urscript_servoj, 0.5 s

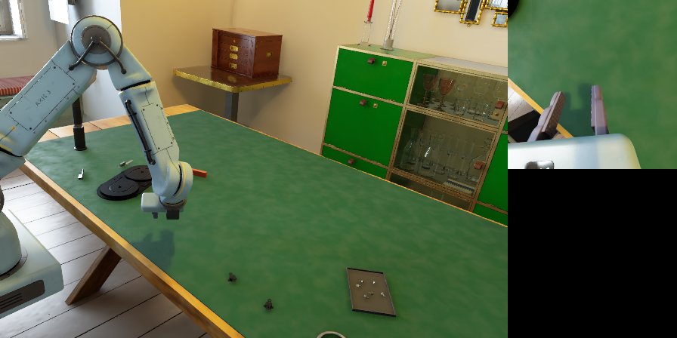R joints 10 39 -29 125 62 61 11, 474 -137 63, 35 43 -83, 78 -63 0, 42. Torso joints 454. Base. Camera -94 -891 640, 69 59 -42, 68 -73 8
servoj([0.1764, 0.6768, -0.5021, 2.1861, 1.0822, 1.0730, 0.1846])
rq_move(106)
set_torso([0.454])
set_base([0.000, 0.000, 0.0000])

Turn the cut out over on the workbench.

servoj([0.3132, 0.7083, -0.5407, 2.2002, 1.2756, 1.1252, 0.1786])
